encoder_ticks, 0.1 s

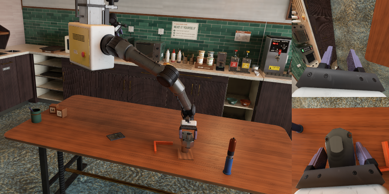R joints 43 69 -93 71 -116 69 153, 293 -659 136, -40 -40 -83, -70 71 0, 80. L joints 104 70 -83 114 73 -88 -33, 527 403 648, 56 15 -82, -79 -21 -58, 43. Torso joints 552. Base. Camera -860 -1482 867, 65 69 -33, 74 -67 6
2536,2832,992,2861,734,2834,3792,80,3233,2846,1099,3340,2874,1052,1672,43,552,0,0,2048

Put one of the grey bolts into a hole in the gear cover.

2542,2844,994,2878,732,2844,3794,85,3233,2846,1099,3340,2874,1052,1672,43,552,0,0,2048
